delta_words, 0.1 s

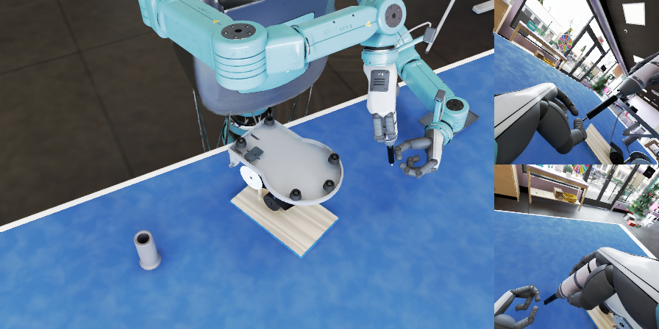R 289 718 680, 32 94 7, -30 18 -94, 27, tips 8 28 124, 25 68 125, 6 71 125. L 343 868 702, -97 12 -23, -23 -3 97, 1, tips 17 -36 106, 18 -59 108, 7 -45 64. Base. Camera 980, 0 78 63, 100 0 0

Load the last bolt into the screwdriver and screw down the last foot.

R up 2 tipaway 0 close 15t504516496i499493498m500491497 L right 1 down 1 away 1 tipaway 0 open 2t500502500i500499500m500501507
